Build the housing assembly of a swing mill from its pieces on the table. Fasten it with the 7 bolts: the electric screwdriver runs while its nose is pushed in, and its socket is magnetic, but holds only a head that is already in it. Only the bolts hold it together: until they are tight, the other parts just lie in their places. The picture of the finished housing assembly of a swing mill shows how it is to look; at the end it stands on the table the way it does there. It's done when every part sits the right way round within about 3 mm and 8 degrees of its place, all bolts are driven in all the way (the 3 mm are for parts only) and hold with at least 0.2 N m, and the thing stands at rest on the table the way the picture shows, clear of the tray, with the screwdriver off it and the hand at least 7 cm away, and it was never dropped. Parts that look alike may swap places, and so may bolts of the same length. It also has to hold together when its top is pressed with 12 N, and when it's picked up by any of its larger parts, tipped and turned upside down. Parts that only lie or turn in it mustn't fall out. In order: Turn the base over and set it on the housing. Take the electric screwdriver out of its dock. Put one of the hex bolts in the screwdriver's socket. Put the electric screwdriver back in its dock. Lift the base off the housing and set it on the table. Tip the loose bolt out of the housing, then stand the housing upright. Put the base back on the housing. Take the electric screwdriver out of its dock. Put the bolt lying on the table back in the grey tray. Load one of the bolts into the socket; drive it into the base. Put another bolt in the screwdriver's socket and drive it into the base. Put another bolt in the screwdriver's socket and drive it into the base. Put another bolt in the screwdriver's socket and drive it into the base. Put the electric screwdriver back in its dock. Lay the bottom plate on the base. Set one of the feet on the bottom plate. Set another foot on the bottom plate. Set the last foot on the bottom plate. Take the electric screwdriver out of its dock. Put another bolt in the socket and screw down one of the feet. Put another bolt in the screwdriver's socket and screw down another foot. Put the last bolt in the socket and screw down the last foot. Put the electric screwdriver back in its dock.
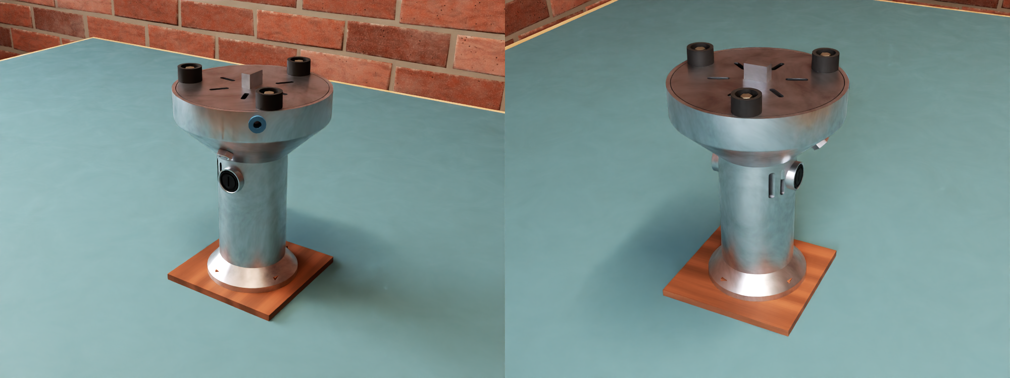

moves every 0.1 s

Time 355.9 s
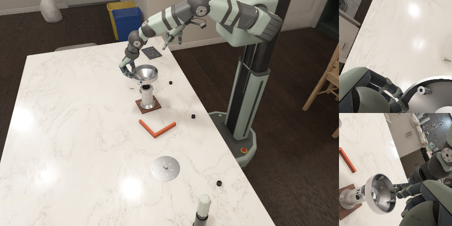C545 R502639502482598510423493437061t513489603i513589604m505537563r492534555e520552562 L453668484525597496595475482000t514464603i518454605m502459606r490465601e529582474

Lt500471482i499517491m502507496
Li499520490
Lt500472483i500521489
Li499520490
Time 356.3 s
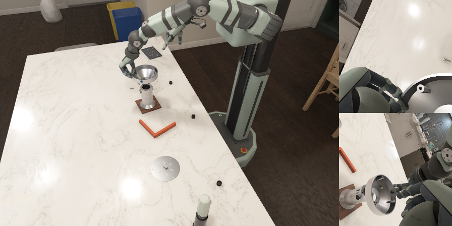C545 R502639502482598510423493437061t513489603i513589604m505537563r492534555e520552562 L453668484525597496595475482000t514464603i518454605m501458606r490465601e529582474

Li498517491
hold
hold
Li498518491
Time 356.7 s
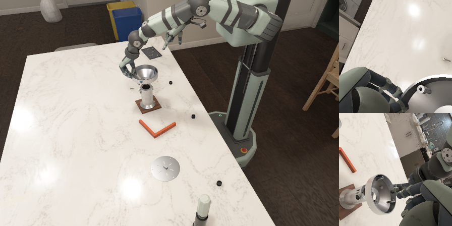C545 R502639502482598510423493437061t513489603i513589604m505537563r492534555e520552562 L453668484525597496595475482000t514463603i518454605m501458606r490465601e529582474

hold
hold
hold
Lr500500499
hold
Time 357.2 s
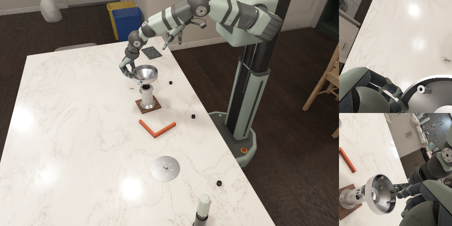C545 R502639502482598510423493437061t513489603i513589604m505537563r492534555e520552562 L453668484525597496595475482000t514464603i518454605m501458606r490465601e529582474

hold
hold
hold
Lr500500501
hold
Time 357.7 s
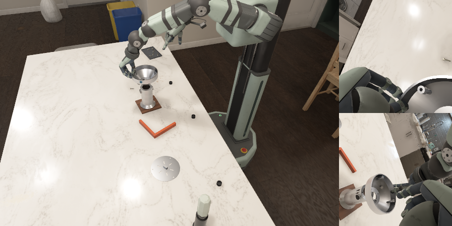C545 R502639502482598510423493437061t513489603i513589604m505537563r492534555e520552562 L453668484525597496595475482000t514463603i518454605m501458606r490464601e529582474

Lt501472483
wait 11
Li498517492
hold
hold
hold
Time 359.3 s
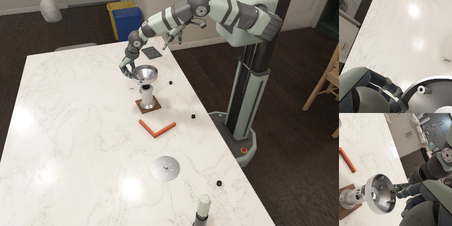C545 R502639502482598510423493437061t513489603i513589604m505537563r492534555e520552562 L453668484525597496595475482000t514463603i519454605m501458606r490464601e529582474

Lm503509496
hold
hold
Lt502472483m502513493
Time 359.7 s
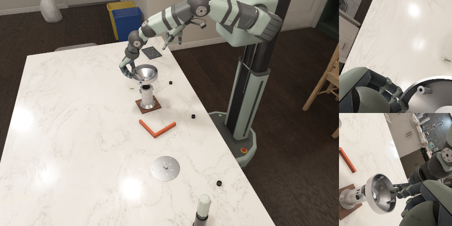C545 R502639502482598510423493437061t513489603i513589604m505537563r492534555e520552562 L453668484525597496595475482000t514463603i519454605m503457607r490464602e529582474

Lm502514491
Lm502514492
Lm502510495r501502498
Lt500471482m502508496
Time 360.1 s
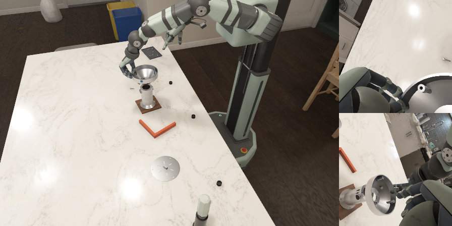C545 R502639502482598510423493437061t513489603i513589604m505537563r492534555e520552562 L453668484525597496595475482000t515464603i519454605m502459606r490465601e529582474

hold
Lm502510494
Lm503508496r500499500
Lm502509495
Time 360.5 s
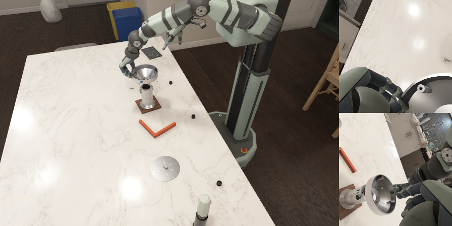C545 R502639502482598510423493437061t513489603i513589604m505537563r492534555e520552562 L453668484525597496595475482000t515463603i519454605m504458607r491465600e529582474

Lm501514491r500499501
Lm502514492
Lm503508496r500501500
Lm502509495
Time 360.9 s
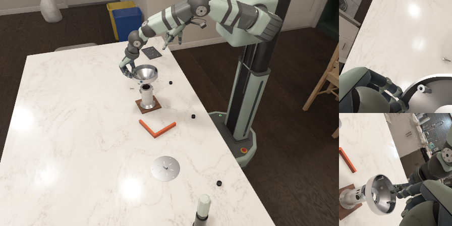C545 R502639502482598510423493437061t513489603i513589604m505537563r492534555e520552562 L453668484525597496595475482000t514464603i519454605m502458606r491464601e529582474

Lm502511494
Lm502513492
Lm502512493
Lr500501499
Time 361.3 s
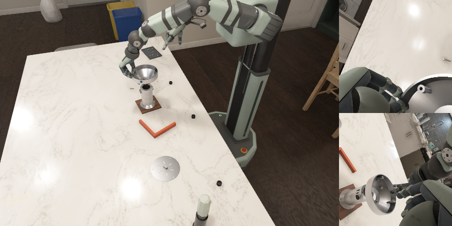C545 R502639502482598510423493437061t513489603i513589604m505537563r492534555e520552562 L453668484525597496595475482000t514464603i519454605m502458606r490465600e529582474

Lm502510494
Lm502511493
Lt501471482m502512493
Lm502513492
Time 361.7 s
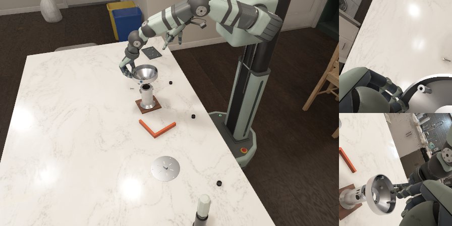C545 R502639502482598510423493437061t513489603i513589604m505537563r492534555e520552562 L453668484525597496595475482000t514464603i519454605m502458606r490465600e529582474

Lm502510494r500500501
Lm502508496
Lm502509495r500501500
Lm502512493
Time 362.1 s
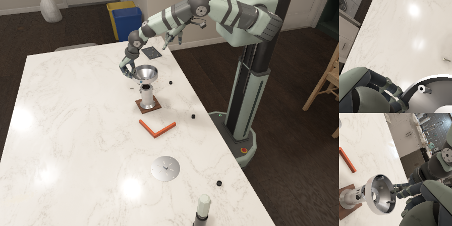C545 R502639502482598510423493437061t513489603i513589604m505537563r492534555e520552562 L453668484525597496595475482000t515463603i519454605m501458606r490465601e529582474

Lm503508496
hold
Lm502509495
Lm501514492r500499500
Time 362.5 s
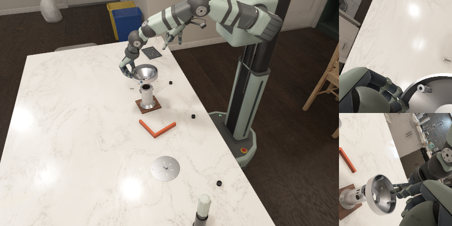C545 R502639502482598510423493437061t513489603i513589604m505537563r492534555e520552562 L453668484525597496595475482000t515463603i519454605m503458606r490466600e529582474

hold
Lm503509495
Lm502511493r501501500
Lm501515491
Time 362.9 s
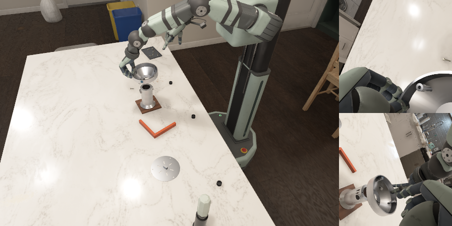C545 R502639502482598510423493437061t513489603i513589604m505537563r492534555e520552562 L453668484525597496595475482000t516464603i519454605m506457607r490465600e529582474

Lm500518489
Lm502511494
Lm502509495
Lm502507496
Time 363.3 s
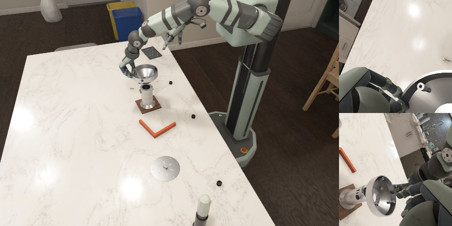C545 R502639502482598510423493437061t513489603i513589604m505537563r492534555e520552562 L453668484525597496595475482000t515464603i519454605m502460605r491466600e529582474

Lm502506497
hold
Lm501512493
Lm502510494
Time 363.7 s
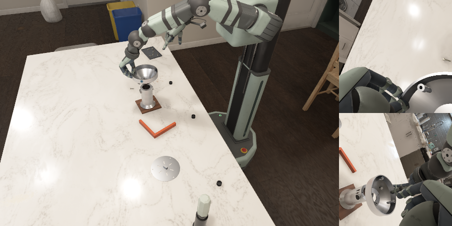C545 R502639502482598510423493437061t513489603i513589604m505537563r492534555e520552562 L453668484525597496595475482000t515463603i519453605m502459606r491466600e529582474

hold
hold
Lm502506497
hold
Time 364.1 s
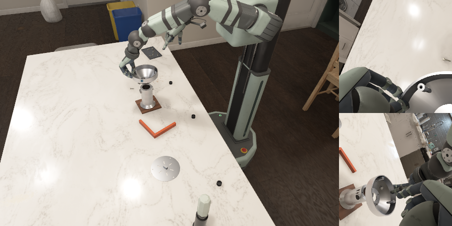C545 R502639502482598510423493437061t513489603i513589604m505537563r492534555e520552562 L453668484525597496595475482000t515463603i519453605m502459605r491466600e529582474

hold
Lt500471482m502508496
Lm502509495
hold
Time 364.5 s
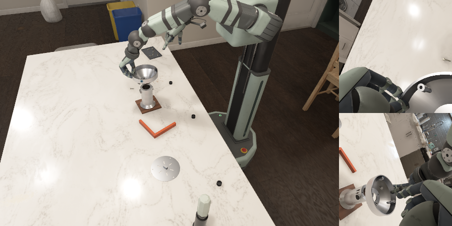C545 R502639502482598510423493437061t513489603i513589604m505537563r492534555e520552562 L453668484525597496595475482000t515463603i519453605m502459606r491466600e529582474

Li497518491
Lm502507496
Lm502507497r499500500
Li496516492
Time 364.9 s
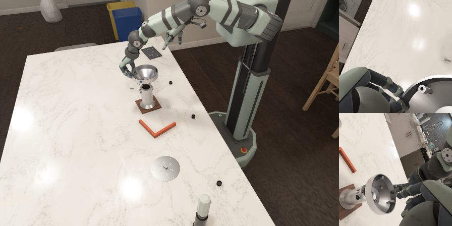C545 R502639502482598510423493437061t513489603i513589604m505537563r492534555e520552562 L453668484525597496595475482000t515464603i520454605m502458606r491465601e529582474

Li496515493m502508496
Li496514494m502509495
Li495511495
Lr501503498
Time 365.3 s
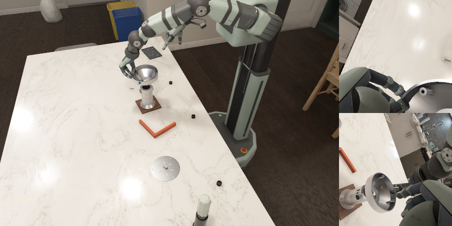C545 R502639502482598510423493437061t513489603i513589604m505537563r492534555e520552562 L453668484525597496595475482000t515463603i522454605m501458606r489464601e529582474

Lt499471482i495513494m503508496
Li496517492r501501499
Lt499473483i496519491
Li497520490m502512493
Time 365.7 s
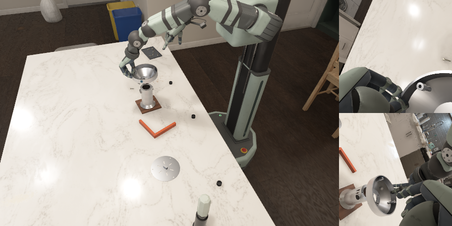C545 R502639502482598510423493437061t513489603i513589604m505537563r492534555e520552562 L453668484525597496595475482000t516462603i519452605m503458607r490466600e529582474

Lm502513492r500499501
Li496517492
Li497518491m502511494r500501499
Li497519491m502508496
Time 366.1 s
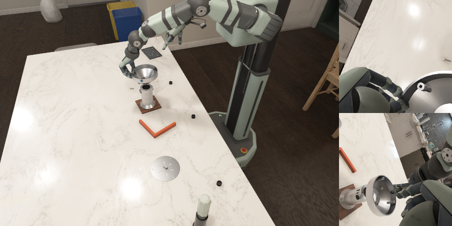C545 R502639502482598510423493437061t513489603i513589604m505537563r492534555e520552562 L453668484525597496595475482000t515463603i519453605m501459606r490465601e529582474

Lm502507497
Li497518491
Lm503508496
Lr500500501
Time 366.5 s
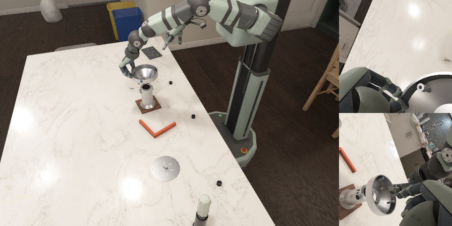C545 R502639502482598510423493437061t513489603i513589604m505537563r492534555e520552562 L453668484525597496595475482000t515462603i517452605m502458607r490465600e529582474

Lt499473483i499521489m502509495r500501500
Li499522489m501513492
hold
Li499521489m502508495
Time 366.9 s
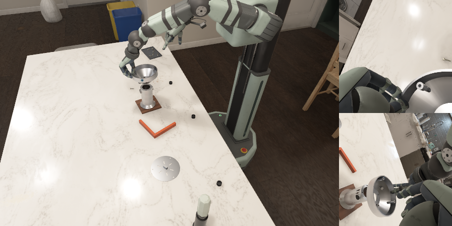C545 R502639502482598510423493437061t513489603i513589604m505537563r492534555e520552562 L453668484525597496595475482000t515463603i518453605m502459606r490466600e529582474

Li498519491m501511494
hold
Lm502510495
Lm501514491
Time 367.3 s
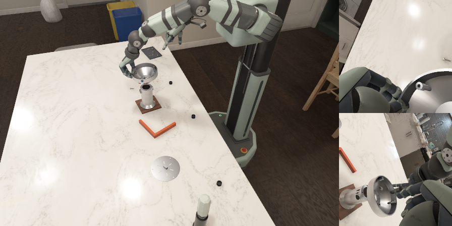C545 R502639502482598510423493437061t513489603i513589604m505537563r492534555e520552562 L453668484525597496595475482000t515463603i518453605m504458607r490466600e529582474

Lm501515491
Lm501512493
Li498519490m502509495
L502500501500505500500t498472483
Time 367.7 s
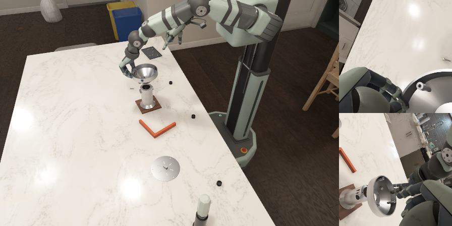C545 R502639502482598510423493437061t513489603i513589604m505537563r492534555e520552562 L453668484525597496595475482000t515463603i518453605m503459606r490466600e529582474

L503503500501511501500m501512493
L504504500501515502500
L504504500501516502500i498518491m502511494
L503504500501514502500m501511493
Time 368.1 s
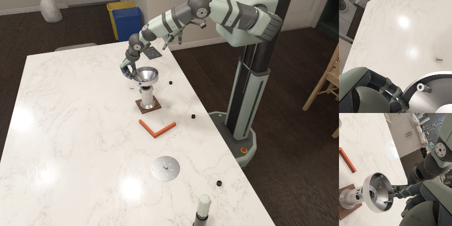C545 R502639502482598510423493437061t513489603i513589604m505537563r492534555e520552562 L454670484521597492591477465000t515463603i518454605m503459606r490466600e529583472

L503503500501512502500m502510494
L502501501500507501500i498519491m502508496
Lm502511494
Lm502507496
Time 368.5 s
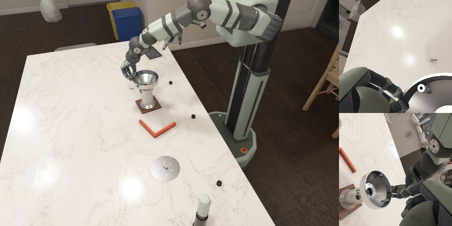C545 R502639502482598510423493437061t513489603i513589604m505537563r492534555e520552562 L454671483518598490586480452000t515463603i519453605m501459606r490466600e529584470

Li497518491
Li497517491
Li497516492r501500500
hold
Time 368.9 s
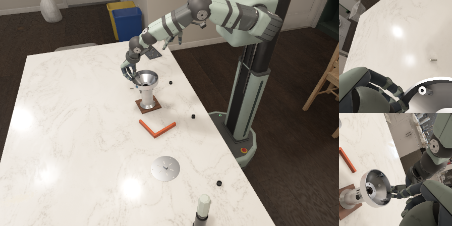C545 R502639502482598510423493437061t513489603i513589604m505537563r492534555e520552562 L454671484518598490586480452000t514464603i520454605m501458606r490465601e529584470

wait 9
Lt500471482
hold
Lr499500500
hold
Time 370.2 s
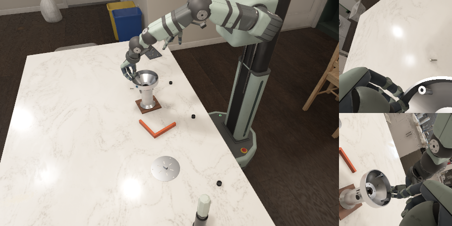C545 R502639502482598510423493437061t513489603i513589604m505537563r492534555e520552562 L454671484518598490586480452000t514464603i519454605m501458606r490464601e529584470

hold
Lm503509495
hold
hold
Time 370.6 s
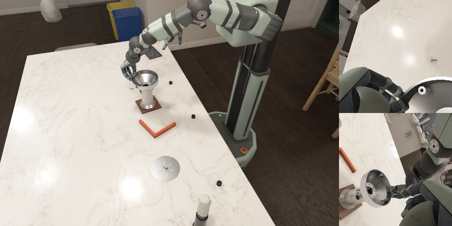C545 R502639502482598510423493437061t513489603i513589604m505537563r492534555e520552562 L454671484518598490586480452000t514464603i519454605m503457607r490464601e529584470

Lm502512493
Lm502513492
hold
Lm502512493
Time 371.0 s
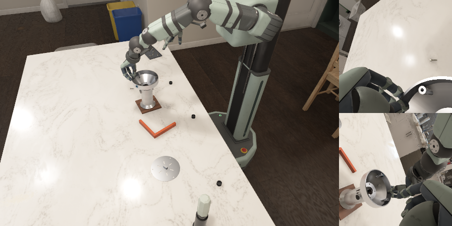C545 R502639502482598510423493437061t513489603i513589604m505537563r492534555e520552562 L454671484518598490586480452000t514464603i519454605m502458606r490464601e529584470

Lm502510495r501502499
hold
Lm502513493
L502499500499498499500m501516490
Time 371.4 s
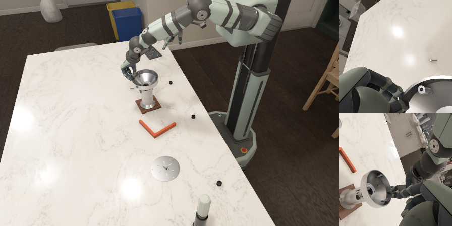C545 R502639502482598510423493437061t513489603i513589604m505537563r492534555e520552562 L454671484518598490586480453000t515464603i520454605m503458607r490465601e529584470

L501499500498496499500r500501500
L501499501498495499500m502511493
L501499501498496499500m502510495r500499500
hold
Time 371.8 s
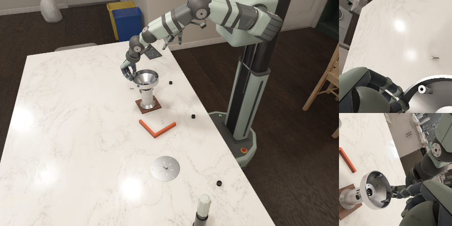C545 R502639502482598510423493437061t513489603i513589604m505537563r492534555e520552562 L454672484520597489588478459000t515464603i519454605m503458607r490465601e529584472

L501498500499499500500m502511494
Lm501514491
L502499500t500471482
Lm502511494r500502499
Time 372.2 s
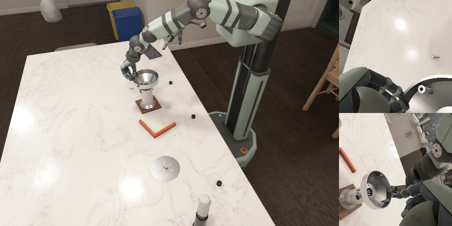C545 R502639502482598510423493437061t513489603i513589604m505537563r492534555e520552562 L454672483519597488589478459000t515464603i519454605m503458606r490464601e529584473

Lm502512493
Lm501513492
hold
Lm502511494r501500500
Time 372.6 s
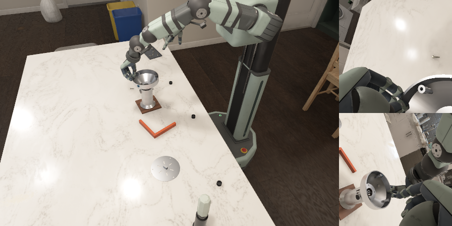C545 R502639502482598510423493437061t513489603i513589604m505537563r492534555e520552562 L454672483519597488589478459000t515464603i519454605m503458606r490465600e529584472

Lm502512493
Lm501513492
Lm502512493
Lm502510494r499499500
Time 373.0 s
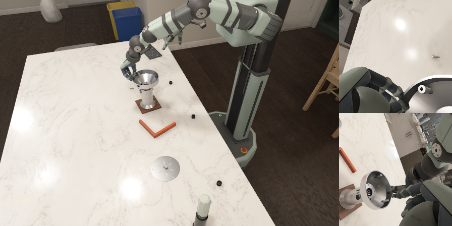C545 R502639502482598510423493437061t513489603i513589604m505537563r492534555e520552562 L454672483519597488589478459000t515464603i519454605m503458606r491465600e529584472

Lm502511494
hold
Lm501513492r500501500
Lt501471482m502511494
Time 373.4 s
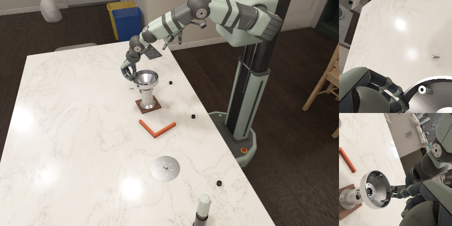C545 R502639502482598510423493437061t513489603i513589604m505537563r492534555e520552562 L454672483519597488589478459000t515464603i519454605m502458606r490464600e529584472

Lm502510495
Lm502512493r501502499
Lm501516491
Lm501516490
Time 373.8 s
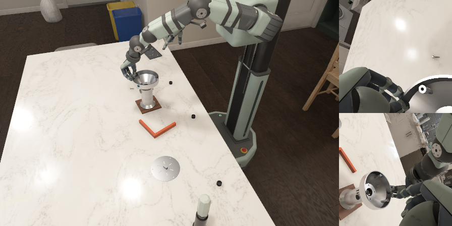C545 R502639502482598510423493437061t513489603i513589604m505537563r492534555e520552562 L454672483519597488589478459000t515464603i520454605m502459606r491466600e529584472

Lm502510494r500500501
Lm502508495r500499500
Lr499500500
Lm501511493r500501499
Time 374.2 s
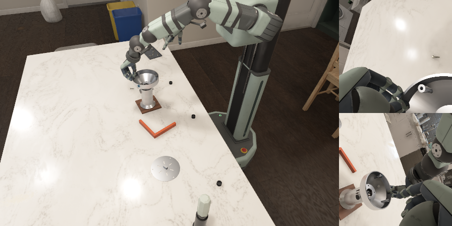C545 R502639502482598510423493437061t513489603i513589604m505537563r492534555e520552562 L454672483519597488589478459000t516464603i520454605m503458606r491465600e529584472

Lm501513492
Lm501514492
hold
Lm501513493
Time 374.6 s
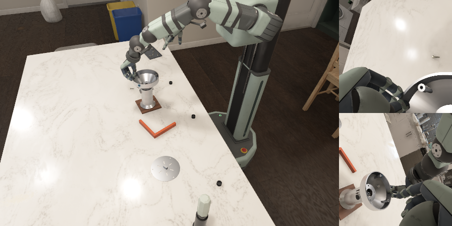C545 R502639502482598510423493437061t513489603i513589604m505537563r492534555e520552562 L454672483519597488589478459000t516464603i520454605m503459606r491466600e529584472

Lm501511494
hold
Lm501512493
Lm501514491
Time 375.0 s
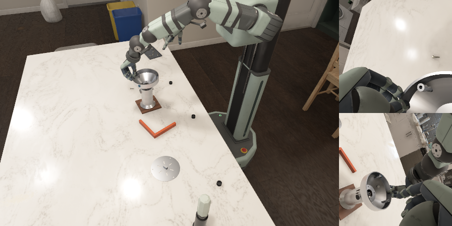C545 R502639502482598510423493437061t513489603i513589604m505537563r492534555e520552562 L454672483519597488589478459000t516464603i520454605m504458607r491466600e529584472

L501498501500501500500
L501499501501502500500m501512492
L502500500m502509495
L502501500m502508495
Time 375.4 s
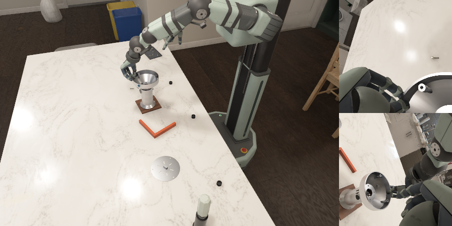C545 R502639502482598510423493437061t513489603i513589604m505537563r492534555e520552562 L454672484519598489588478458000t516464603i519454605m502459606r491466600e529584472

Lt499471481
L501499501m502507496
Lm500516490
L502499500t499471482m500517489
